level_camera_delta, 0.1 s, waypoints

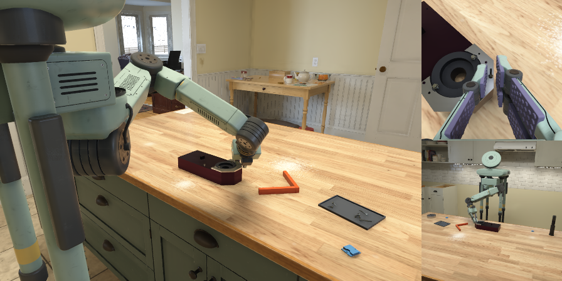R 102 389 931, -3 64 77, 100 -1 4, 12. Base. Camera 1222, 0 32 95, 100 1 0

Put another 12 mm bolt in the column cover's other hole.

R500502499527500502500 B500500500
